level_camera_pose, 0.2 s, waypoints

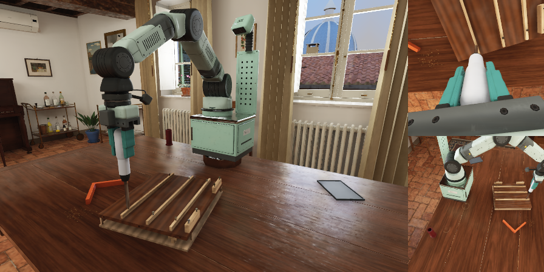R -217 181 557, 0 100 1, 88 1 -47, 34. Camera 406, 0 24 97, 100 1 0
R446545389500600501588501453034

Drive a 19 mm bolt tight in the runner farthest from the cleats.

R445546389500600500588500452000
